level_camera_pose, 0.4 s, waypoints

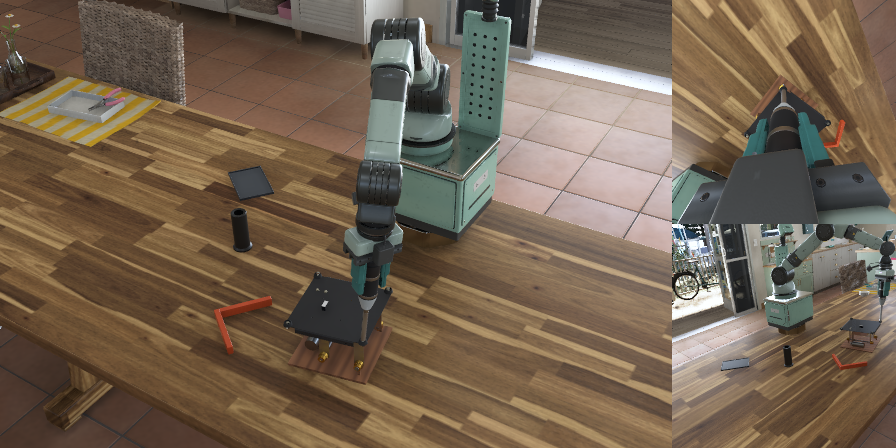R 23 992 1210, -9 99 5, -88 -6 -47, 37. Camera 1263, -2 58 82, 100 4 0
R506748552491599505412494453037

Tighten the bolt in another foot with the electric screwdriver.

R503749554498600501412499453027
